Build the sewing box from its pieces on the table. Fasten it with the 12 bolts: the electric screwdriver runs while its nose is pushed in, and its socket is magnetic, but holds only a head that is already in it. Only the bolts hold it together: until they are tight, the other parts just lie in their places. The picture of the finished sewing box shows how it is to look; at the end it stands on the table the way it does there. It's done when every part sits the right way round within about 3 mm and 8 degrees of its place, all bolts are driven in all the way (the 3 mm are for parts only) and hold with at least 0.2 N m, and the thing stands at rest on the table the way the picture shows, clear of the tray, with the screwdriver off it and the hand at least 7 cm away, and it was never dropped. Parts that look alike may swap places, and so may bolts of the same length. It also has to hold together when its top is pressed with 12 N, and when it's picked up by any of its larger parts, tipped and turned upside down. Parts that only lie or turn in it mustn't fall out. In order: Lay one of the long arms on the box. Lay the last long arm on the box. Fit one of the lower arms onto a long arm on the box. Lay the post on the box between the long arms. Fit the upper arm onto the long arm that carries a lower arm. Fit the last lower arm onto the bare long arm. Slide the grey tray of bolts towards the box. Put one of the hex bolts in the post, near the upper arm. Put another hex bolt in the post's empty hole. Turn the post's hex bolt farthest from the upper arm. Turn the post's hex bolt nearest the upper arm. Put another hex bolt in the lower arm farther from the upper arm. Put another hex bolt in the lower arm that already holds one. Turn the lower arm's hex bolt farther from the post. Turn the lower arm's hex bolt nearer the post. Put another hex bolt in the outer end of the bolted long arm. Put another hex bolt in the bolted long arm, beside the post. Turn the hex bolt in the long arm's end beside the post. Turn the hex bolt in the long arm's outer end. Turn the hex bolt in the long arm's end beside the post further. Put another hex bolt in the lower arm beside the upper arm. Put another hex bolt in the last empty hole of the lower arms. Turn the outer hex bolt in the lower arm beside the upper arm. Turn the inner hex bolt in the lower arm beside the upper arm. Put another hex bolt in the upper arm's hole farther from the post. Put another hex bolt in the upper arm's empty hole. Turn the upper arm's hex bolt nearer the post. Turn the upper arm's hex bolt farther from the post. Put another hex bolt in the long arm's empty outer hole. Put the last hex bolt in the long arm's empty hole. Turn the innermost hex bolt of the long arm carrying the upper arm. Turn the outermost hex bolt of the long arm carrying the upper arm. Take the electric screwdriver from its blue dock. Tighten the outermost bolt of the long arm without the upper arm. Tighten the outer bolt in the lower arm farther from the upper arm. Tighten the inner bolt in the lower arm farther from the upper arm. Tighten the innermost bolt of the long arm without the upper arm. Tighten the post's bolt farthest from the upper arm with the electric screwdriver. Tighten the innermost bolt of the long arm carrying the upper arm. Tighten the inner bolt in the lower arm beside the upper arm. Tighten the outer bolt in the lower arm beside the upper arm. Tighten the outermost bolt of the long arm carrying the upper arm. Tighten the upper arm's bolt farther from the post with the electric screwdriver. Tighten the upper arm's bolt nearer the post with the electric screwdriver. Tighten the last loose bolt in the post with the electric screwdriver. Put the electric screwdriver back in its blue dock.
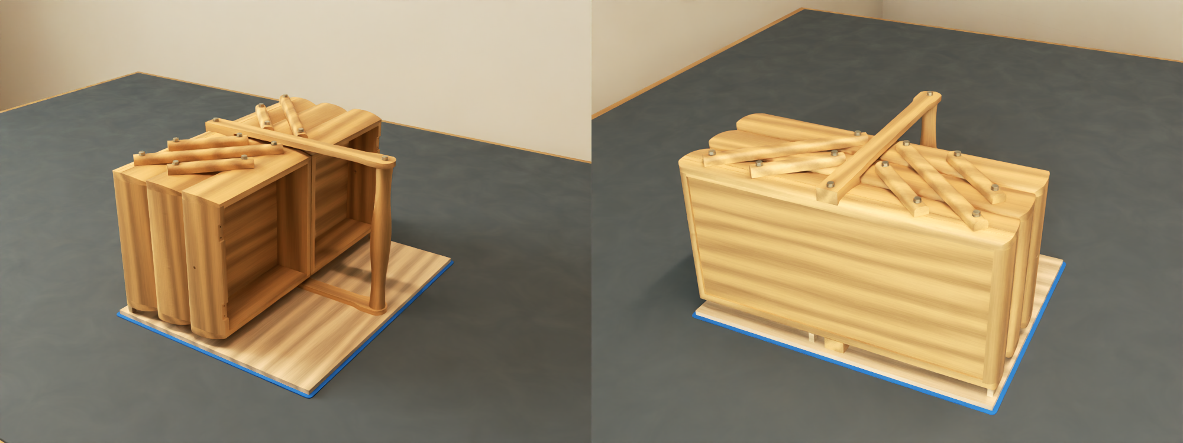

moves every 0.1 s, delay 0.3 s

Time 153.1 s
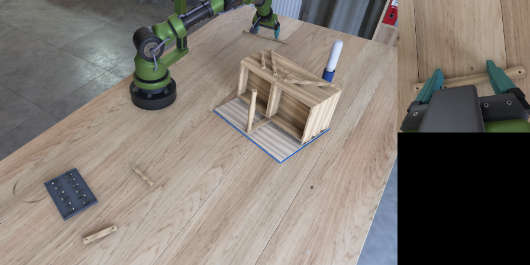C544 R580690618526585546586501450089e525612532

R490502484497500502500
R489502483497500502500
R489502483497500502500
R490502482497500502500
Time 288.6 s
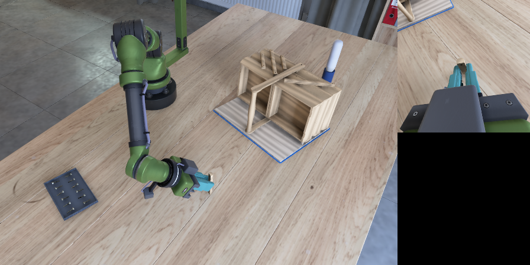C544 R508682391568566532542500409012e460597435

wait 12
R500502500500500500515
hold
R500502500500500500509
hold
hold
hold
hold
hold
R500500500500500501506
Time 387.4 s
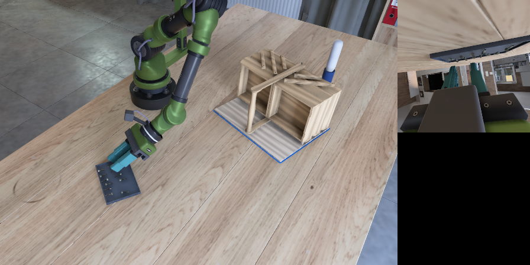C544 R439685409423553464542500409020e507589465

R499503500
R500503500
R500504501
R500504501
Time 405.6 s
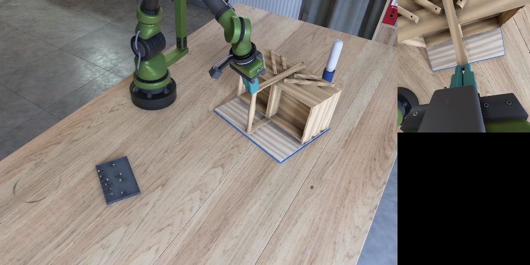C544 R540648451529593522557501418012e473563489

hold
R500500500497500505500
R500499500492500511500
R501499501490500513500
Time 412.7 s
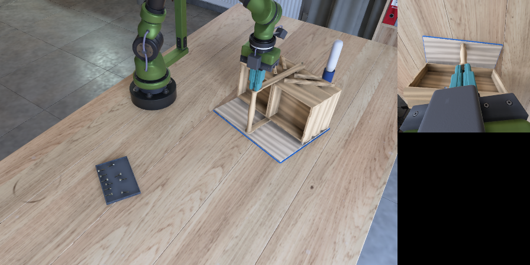C544 R542647452500600500423500564006e482564494

R500501500500553499500
R500501500500553500500
R500501499500551500514
R500501499500535500500
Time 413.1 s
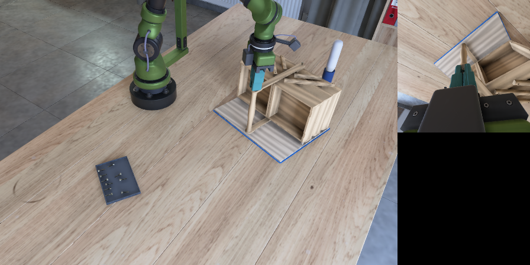C544 R542647452500600500491500600006e483565496

R500501499499515500500
R500500500
R500500501500498500500
R500499501500482500500
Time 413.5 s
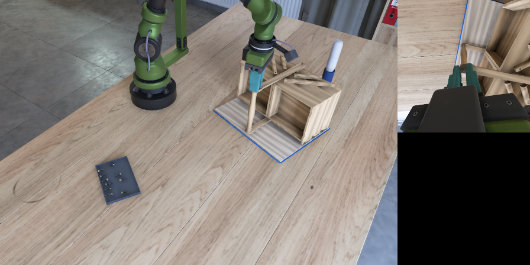C544 R542647452500600500549500587020e484565497

R500499500500462500500
R500499500500450500500
R500499500500447500500
R500500500500447500500
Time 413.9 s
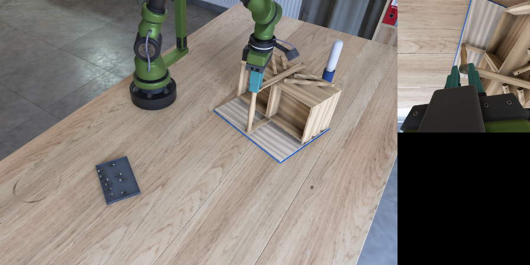C544 R542647452500600500533500594020e483565497

R500500500500448500500
R500500500500448500500
R500500500500447500500
R500500500500447501500
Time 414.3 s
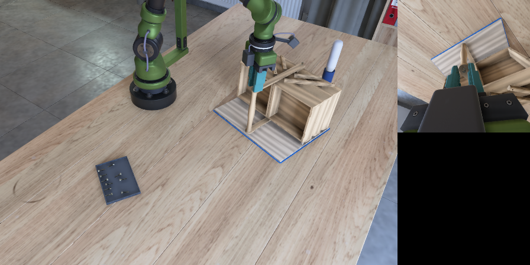C544 R542647452500600500458500591020e482564495

R500500500500447501500
R500500500500447500500
R500500500500448500500
R500500500500448500500
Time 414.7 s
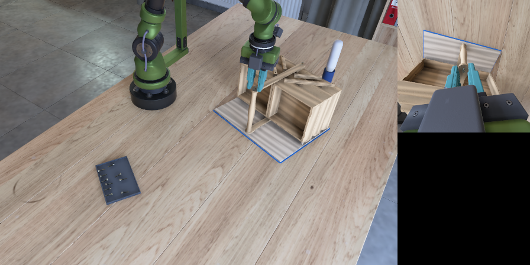C544 R542647452500600500406500535020e481564494

R500500500500447500500
R500500500500447501500
R500500500500447501500
R500500500500448500500
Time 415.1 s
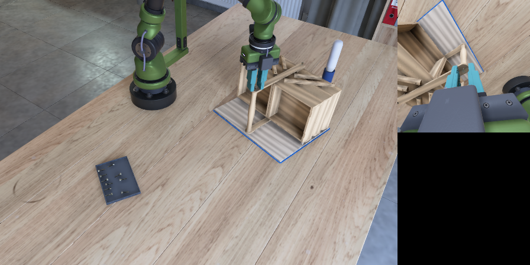C544 R542647452500600500409500459020e480564493

R500500500500448500500
R500500500500447500500
R500500500500447501500
R500500500500447501500
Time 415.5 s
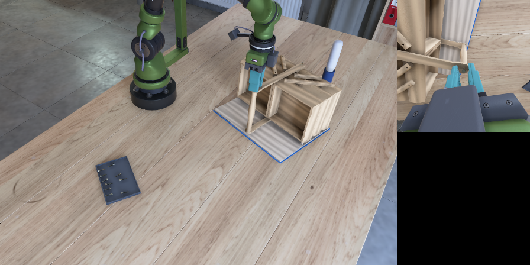C544 R542647452500600500463500407020e480564492

R500500500500447500500
R500500500500447500500
R500500500500448500500
R500500500500448500500
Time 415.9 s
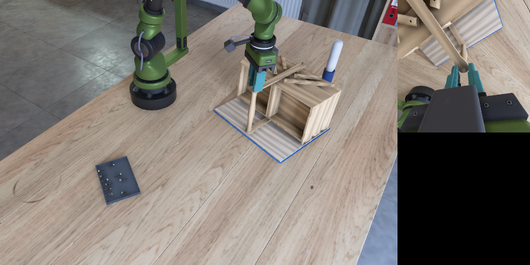C544 R542647452499600500539500408020e479564491

R500500500500447500500
R500500500500447500500e501500501
R500500499500449500500
R501500500500465500500
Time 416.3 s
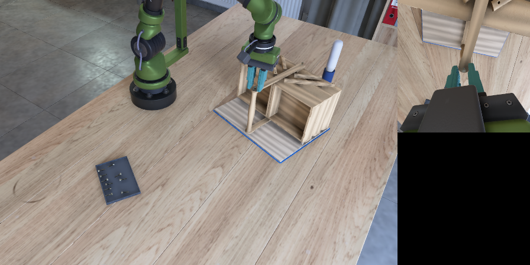C544 R542647452500600500592500462020e479564490

R500500499500485500500
hold
R500500500
hold
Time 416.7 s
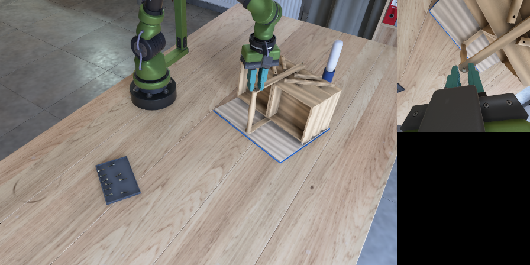C544 R542647452500600500598500521020e479564490

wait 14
R500499501500500500480
hold
hold
hold
hold
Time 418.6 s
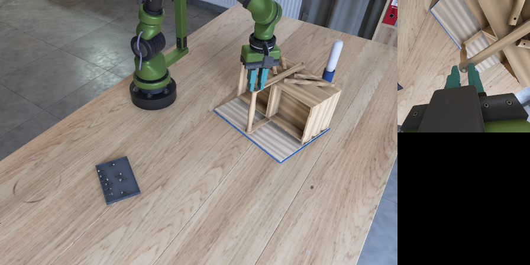C544 R542647452500600500598500522020e479564490

hold
R499500500500503500500
R499501500500521500500
R499501500500541500500
R499501500500552501500
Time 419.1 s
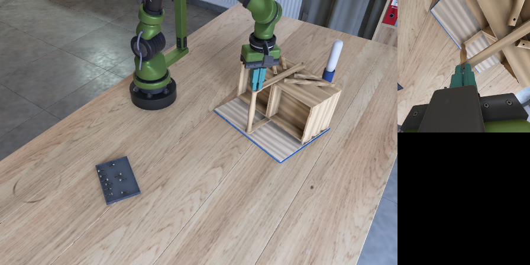C544 R542647452500600500598500522006e478564490

R499501500500555501500
R499501500500555500500
R499501500500555500500
R499501500500555500500
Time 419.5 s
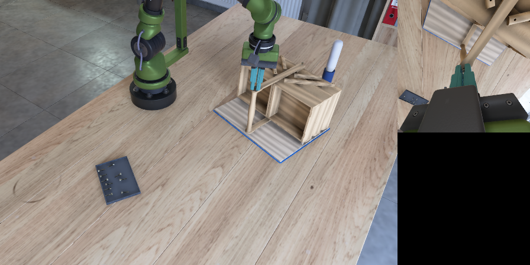C544 R542647452500600500596500472006e479564490

R499501500500556500500
R499501500501556500500
R499501501501555501500
R499501501500555501500
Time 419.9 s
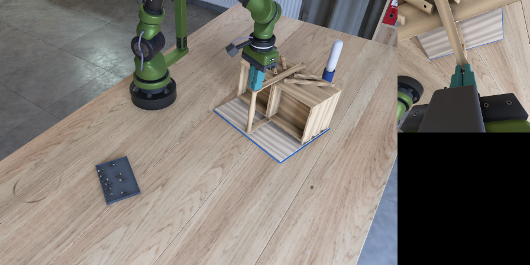C544 R542647452500600500546500411006e479564491

R499500501500555500500
R499500501501555500500
R500499501501555500500
R500499501501555501500
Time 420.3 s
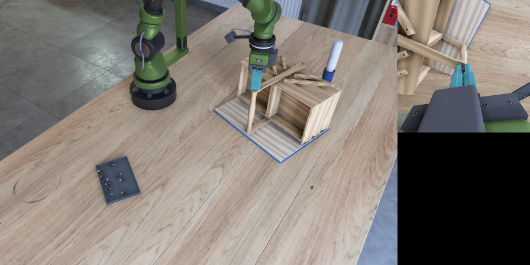C544 R542647452500600500466500406006e479564492

R500499501501555500500
R500499501500556500500
R500499501500553500500
R500499501501535500500
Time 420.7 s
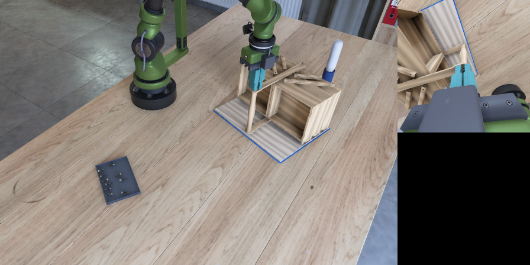C544 R542647452500600500409500459006e480564493

hold
R500499501500502500500
hold
hold
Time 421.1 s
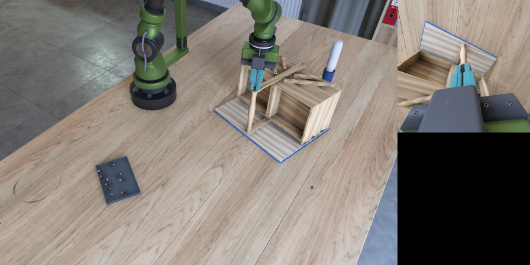C544 R542647452500600500404500528006e481564494

hold
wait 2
R500499500501500500514
hold
hold
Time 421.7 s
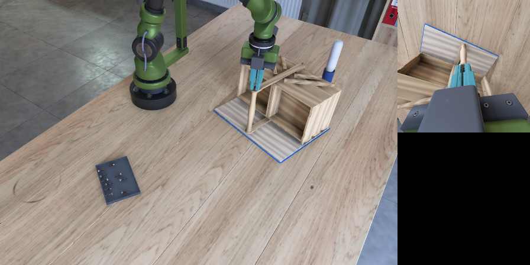C544 R542647452500600500405500530006e481564494

hold
hold
hold
hold
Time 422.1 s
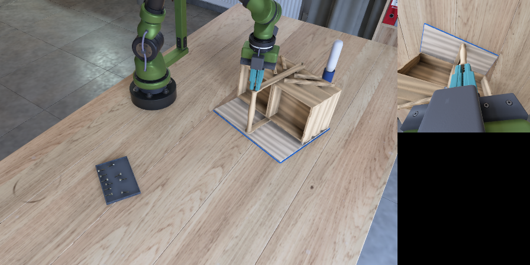C544 R542647452500600500405500530012e481564494

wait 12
R500496501
R500492501
R506490505500495500500
R513492510500489500500
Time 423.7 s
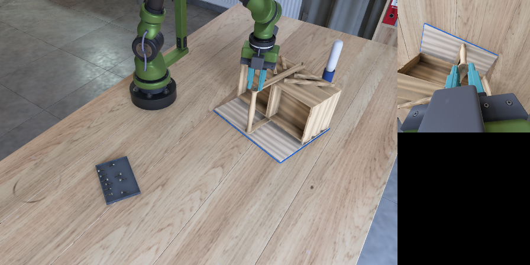C544 R542646452500600500405500530020e481564494

R519495515500485500500
R522498517500482500500
R523500519500481500500
R523501518500481500500
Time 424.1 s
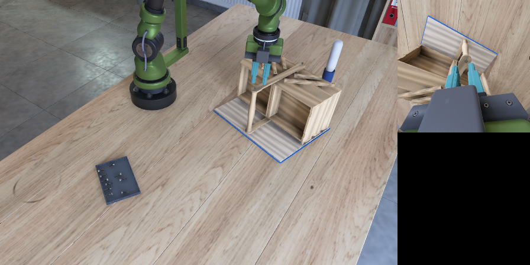C544 R545643455500600500402500520020e481564494

R523501518500481500500e515505505
R523500518500481500500
R523500519500481500500
R523500518500481500500
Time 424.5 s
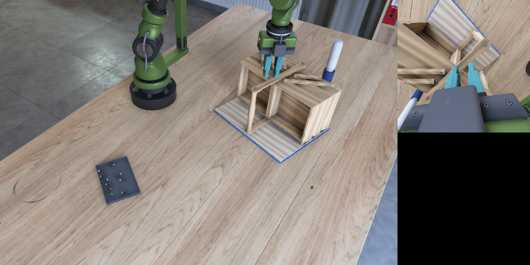C544 R555642463500600500400500492020e486566495

R523501519500481500500
R523501519500481499500
R523501520500481499500
R523500519500481500500
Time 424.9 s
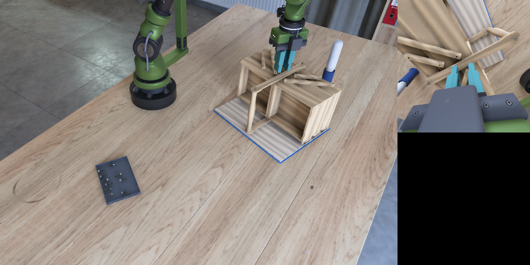C544 R565643471499600500407499464020e493569496

R523500519500481500500
R523501519501482500500
R521504516500484500500
R518507513500486499500
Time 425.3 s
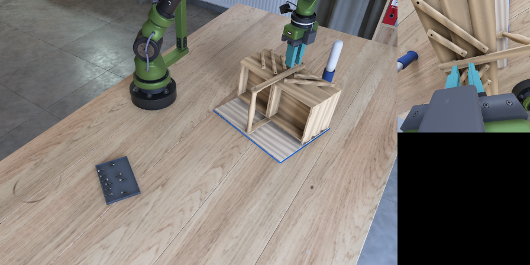C544 R575643479500600500420500439020e499572497

R511509507500491499500
R504509502500495500500
R501506500500482500500
R500503500500462500500
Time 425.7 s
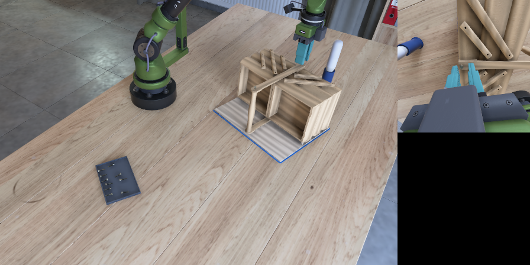C544 R583645486500600500436500423020e506577497

R500500499500450500500
R500499500500446500500
R500500500500446500500
R500500500500446500500
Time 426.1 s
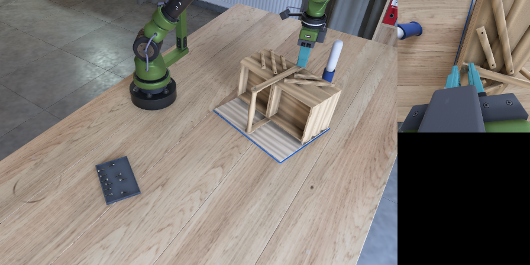C544 R584647486500600500469500405020e508578496

R500500500500446500500
R500500500500446500500
R499500500500446500500
R499500500500446500500
